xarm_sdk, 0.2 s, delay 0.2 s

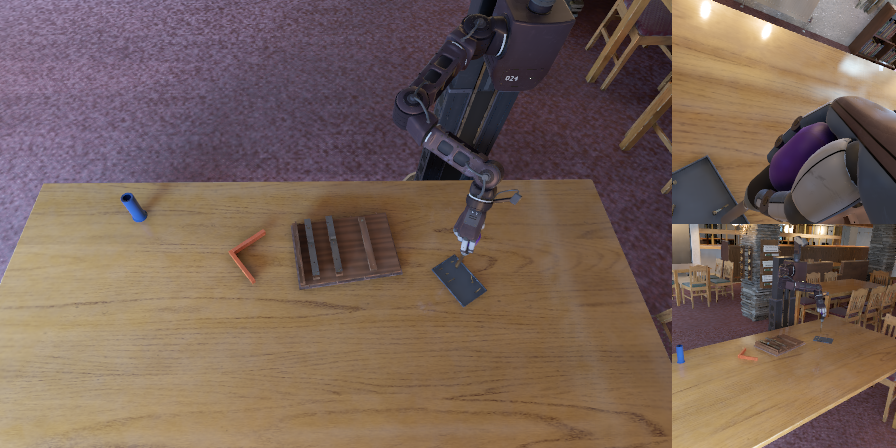R 597 -211 210, 5 17 -98, 83 -55 -5, 22, tips 13 22 104, 20 54 105, 5 58 105, -9 36 47, -18 35 42. Base. Camera 1117 -611 1180, -52 4 -85, 4 100 2
arm.set_servo_cartesian([596.5, -211.3, 210.1, -176.8, -9.8, 55.7])
arm.set_gripper_position(228)
arm.move_thumb(13.3, 21.7, 104.2)
arm.move_index(20.2, 54.3, 104.9)
arm.move_middle(5.5, 57.6, 104.7)
arm.move_ring(-8.6, 36.1, 46.8)
arm.move_little(-18.2, 34.9, 42.5)
base.move(0.0, 0.0, 0.0)

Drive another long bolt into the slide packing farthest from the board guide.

arm.set_servo_cartesian([611.9, -211.0, 173.4, -180.0, -9.4, 53.8])
arm.set_gripper_position(70)
arm.move_thumb(14.2, 36.7, 100.1)
arm.move_index(19.5, 48.5, 103.0)
arm.move_middle(4.9, 47.9, 100.8)
arm.move_ring(-8.7, 36.3, 46.5)
arm.move_little(-17.7, 34.5, 43.0)
base.move(-0.1, 0.2, 0.0)
